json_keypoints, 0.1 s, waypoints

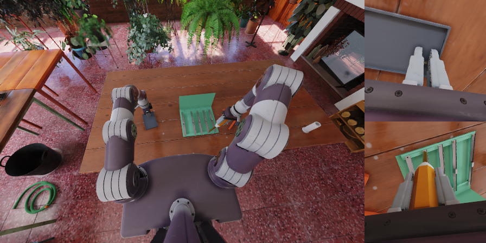R 363 -304 909, 2 38 -92, 1 92 38, 33. L 571 195 775, 0 0 -100, 97 26 0, 12. Base. Camera 9 -9 1595, 49 -6 -87, -12 -99 0
{"right": {"points": [360.2, -350.1, 1019.4, 362.8, -328.3, 898.5, 363.2, -279.8, 918.7]}, "left": {"points": [571.3, 195.3, 895.0, 587.1, 199.6, 775.0, 555.6, 191.2, 775.0]}, "base": [0.0, 0.0, 0.000]}

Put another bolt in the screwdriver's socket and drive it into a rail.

{"right": {"points": [361.3, -344.3, 1028.5, 364.1, -309.1, 913.3, 364.3, -290.5, 920.7]}, "left": {"points": [571.3, 195.1, 893.6, 584.7, 199.1, 773.6, 558.2, 191.6, 773.6]}, "base": [-0.4, 0.4, 0.000]}
